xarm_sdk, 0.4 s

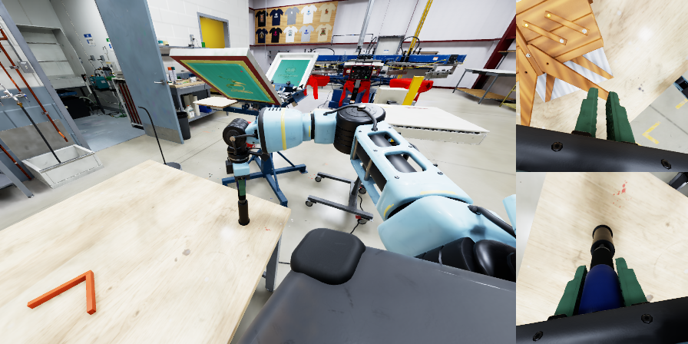R 538 -383 175, 0 0 -100, -82 58 0, 34. L 452 337 284, 0 0 -100, -77 -64 0, 12. Base. Head -48 34. Camera 173 -66 569, 55 -62 -56, -74 -67 0
right.set_servo_cartesian([538.3, -383.0, 174.8, 180.0, -0.3, -125.2])
right.set_gripper_position(263)
left.set_servo_cartesian([452.2, 336.9, 284.2, 180.0, -0.3, -50.3])
left.set_gripper_position(91)
base.move(0.0, 0.0, 0.0)
head.move(-48.0, 34.0)

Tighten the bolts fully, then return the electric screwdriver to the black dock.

right.set_servo_cartesian([537.5, -383.1, 168.3, 179.7, -0.4, -125.3])
right.set_gripper_position(188)
left.set_servo_cartesian([451.6, 337.2, 282.4, 179.8, -0.1, -50.2])
head.move(-48.0, 34.1)
